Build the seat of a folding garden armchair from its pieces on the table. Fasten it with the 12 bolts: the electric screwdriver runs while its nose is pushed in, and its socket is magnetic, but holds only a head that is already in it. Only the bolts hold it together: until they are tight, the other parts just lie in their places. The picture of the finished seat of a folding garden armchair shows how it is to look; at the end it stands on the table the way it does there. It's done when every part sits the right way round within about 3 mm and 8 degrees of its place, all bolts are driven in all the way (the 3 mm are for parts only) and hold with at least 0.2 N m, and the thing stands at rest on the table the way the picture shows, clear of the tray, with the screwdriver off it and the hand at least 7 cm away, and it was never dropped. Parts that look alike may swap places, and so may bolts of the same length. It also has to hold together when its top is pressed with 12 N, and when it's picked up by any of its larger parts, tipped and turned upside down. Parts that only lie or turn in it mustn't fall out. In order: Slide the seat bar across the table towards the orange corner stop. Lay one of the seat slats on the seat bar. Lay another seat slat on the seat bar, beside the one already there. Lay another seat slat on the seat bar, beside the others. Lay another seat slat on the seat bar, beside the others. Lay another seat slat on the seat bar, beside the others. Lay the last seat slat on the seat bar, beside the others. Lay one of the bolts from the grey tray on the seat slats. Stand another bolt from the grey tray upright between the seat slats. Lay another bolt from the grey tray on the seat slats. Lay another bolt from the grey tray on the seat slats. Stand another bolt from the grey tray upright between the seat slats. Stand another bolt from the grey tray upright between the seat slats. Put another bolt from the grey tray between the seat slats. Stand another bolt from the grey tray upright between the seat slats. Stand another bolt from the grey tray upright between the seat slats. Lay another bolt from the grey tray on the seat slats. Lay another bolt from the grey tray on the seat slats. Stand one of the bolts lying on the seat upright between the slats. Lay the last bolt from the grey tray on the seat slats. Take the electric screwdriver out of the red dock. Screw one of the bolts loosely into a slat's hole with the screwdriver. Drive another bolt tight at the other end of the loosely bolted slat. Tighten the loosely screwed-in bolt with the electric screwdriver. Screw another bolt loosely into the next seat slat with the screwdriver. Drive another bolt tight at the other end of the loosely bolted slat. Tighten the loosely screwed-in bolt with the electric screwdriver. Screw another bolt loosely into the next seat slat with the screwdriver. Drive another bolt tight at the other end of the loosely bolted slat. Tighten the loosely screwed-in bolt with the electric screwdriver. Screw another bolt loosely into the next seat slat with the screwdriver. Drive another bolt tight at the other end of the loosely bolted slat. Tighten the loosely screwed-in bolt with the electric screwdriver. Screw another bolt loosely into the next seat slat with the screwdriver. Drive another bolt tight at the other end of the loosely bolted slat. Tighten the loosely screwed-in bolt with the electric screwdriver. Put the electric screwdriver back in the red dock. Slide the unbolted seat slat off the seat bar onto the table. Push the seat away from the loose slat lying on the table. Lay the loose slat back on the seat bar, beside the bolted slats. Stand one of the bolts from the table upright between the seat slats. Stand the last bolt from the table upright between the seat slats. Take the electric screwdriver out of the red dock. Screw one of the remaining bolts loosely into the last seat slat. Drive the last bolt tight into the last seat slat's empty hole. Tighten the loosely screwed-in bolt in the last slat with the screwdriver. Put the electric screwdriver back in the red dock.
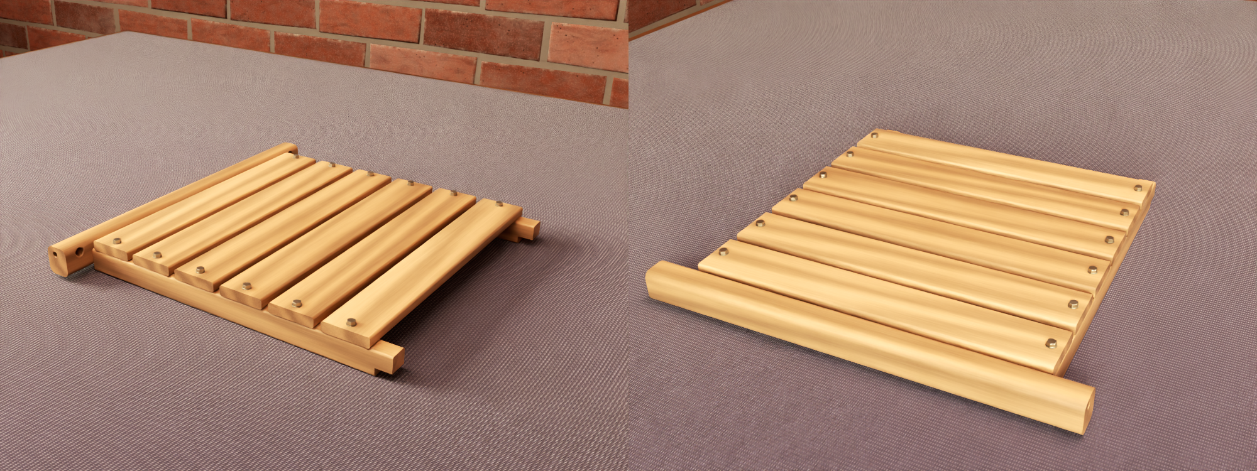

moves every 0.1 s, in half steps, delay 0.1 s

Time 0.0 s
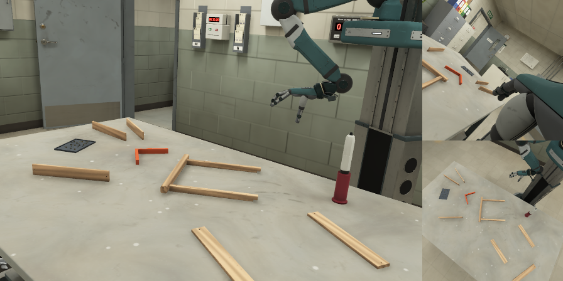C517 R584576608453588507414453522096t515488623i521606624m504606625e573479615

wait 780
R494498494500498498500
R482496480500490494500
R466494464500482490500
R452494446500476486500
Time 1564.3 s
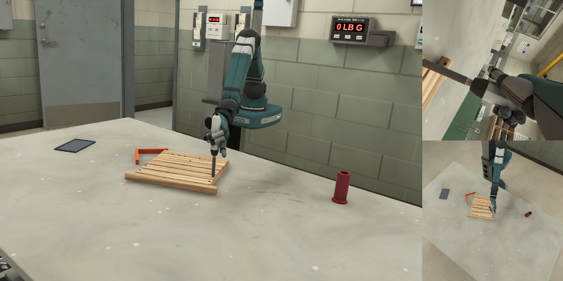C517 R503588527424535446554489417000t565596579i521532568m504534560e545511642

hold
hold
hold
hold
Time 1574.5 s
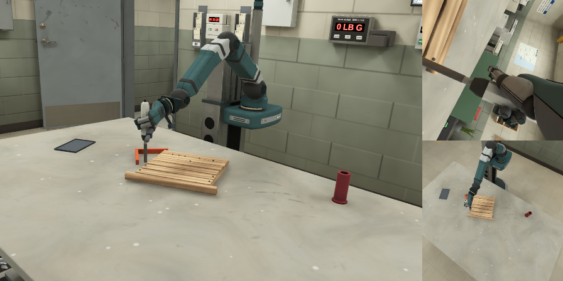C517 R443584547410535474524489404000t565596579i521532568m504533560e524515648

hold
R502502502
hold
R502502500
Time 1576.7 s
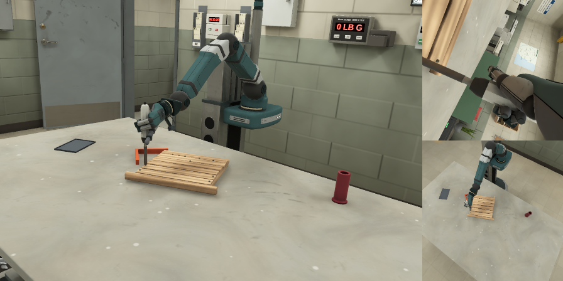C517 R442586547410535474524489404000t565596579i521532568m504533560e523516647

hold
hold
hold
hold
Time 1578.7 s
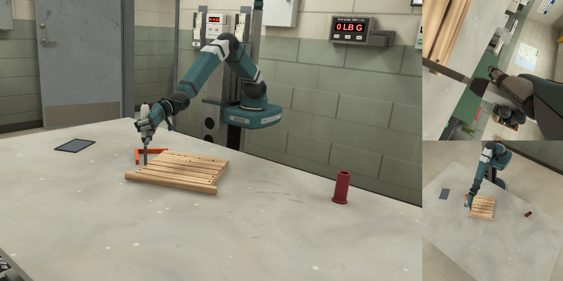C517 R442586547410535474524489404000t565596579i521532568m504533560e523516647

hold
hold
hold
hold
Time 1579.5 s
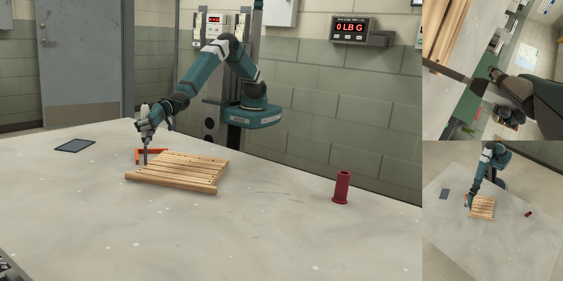C517 R442586547410535474524489404000t565596579i521532568m504533560e523516647

hold
hold
hold
hold
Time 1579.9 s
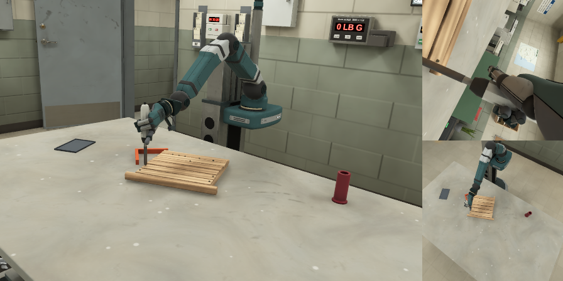C517 R442586547410535474524489404000t565596579i521532568m504533560e523516647

hold
hold
hold
hold
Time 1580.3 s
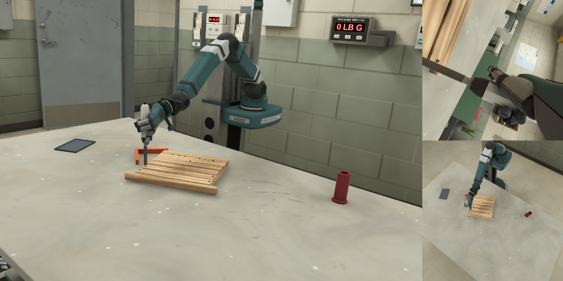C517 R442586547410535474524489404000t565596579i521532568m504533560e523516647

hold
R500500500
R500504500
R500510500
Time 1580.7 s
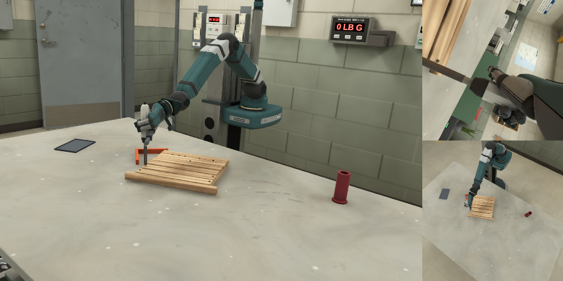C517 R442586547410535474524489404000t565596579i521532568m504533560e523516647

R502514500
hold
R500510500
R500510502
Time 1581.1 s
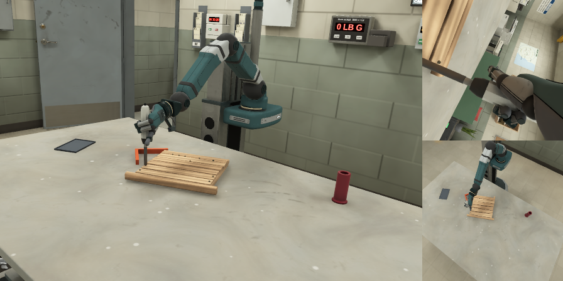C517 R443586547410536474524489404000t565596579i521532568m504533560e523517647

hold
R500510500
R498512500
hold
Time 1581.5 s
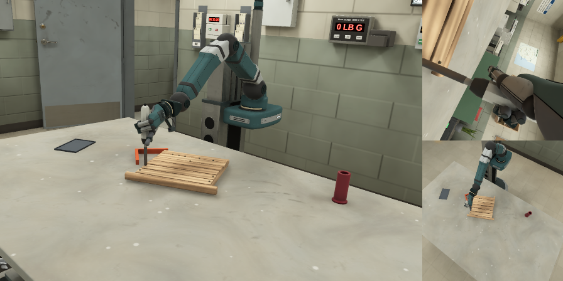C517 R443587547410536474524489404000t565596579i521532568m504533560e523517647

hold
R500512502
hold
hold
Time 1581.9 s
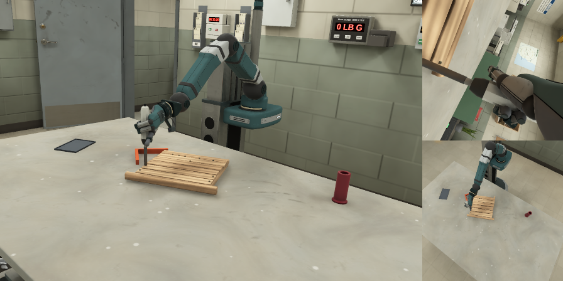C517 R443587547410536474524489404000t565596579i521532568m504533560e523517647

hold
hold
R500514500
hold
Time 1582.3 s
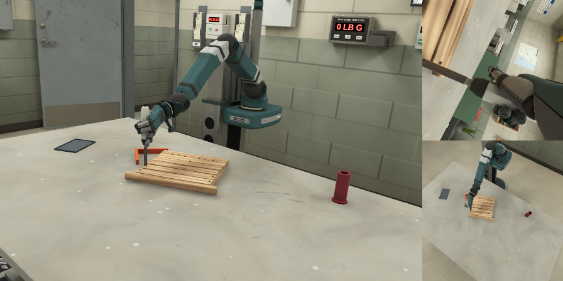C517 R443587547410536474524489404000t565596579i521532568m504533560e523517647

hold
R498512502
hold
hold
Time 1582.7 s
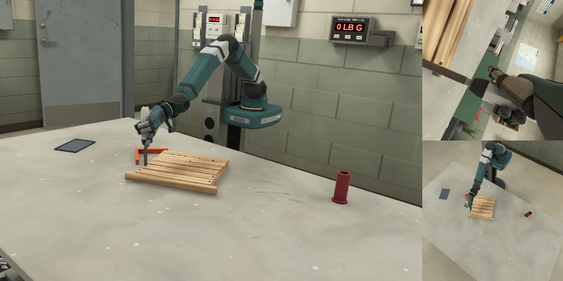C517 R443588547410536474524489404000t565596579i521532568m504533560e523517647

hold
R500514502
hold
hold
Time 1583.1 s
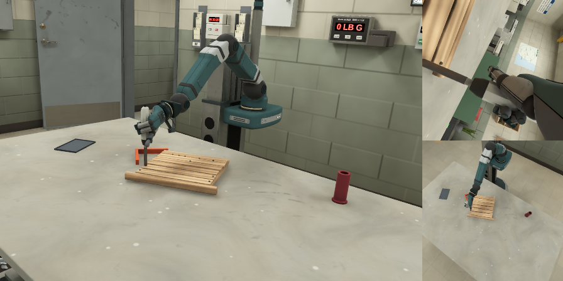C517 R443588547410536474524489404000t565596579i521532568m504533560e523517647

hold
hold
R498514502
hold
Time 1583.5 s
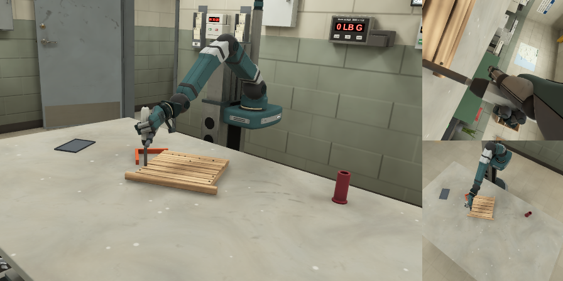C517 R443588547410536474524489404000t565596579i521532568m504533560e523517647

R498514502
hold
hold
R498516502
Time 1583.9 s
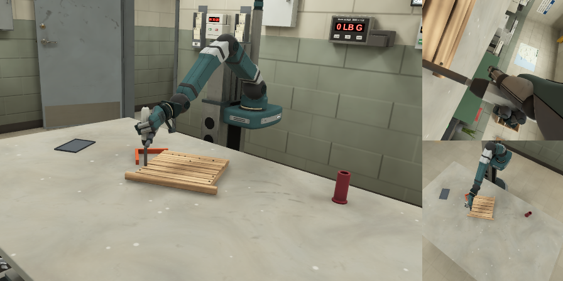C517 R443588547410536473524489404000t565596579i521532568m504534560e523517647

hold
R498514502
hold
hold
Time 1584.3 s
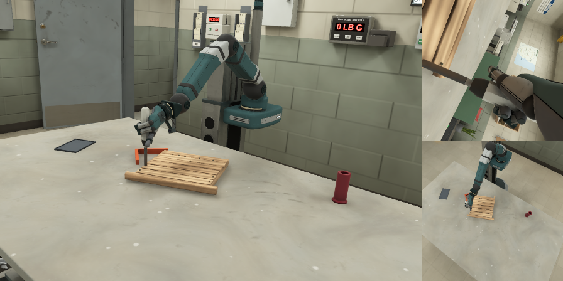C517 R443588547410536474524489404000t565596579i521532568m504534560e523517647

hold
hold
hold
R498516502
hold
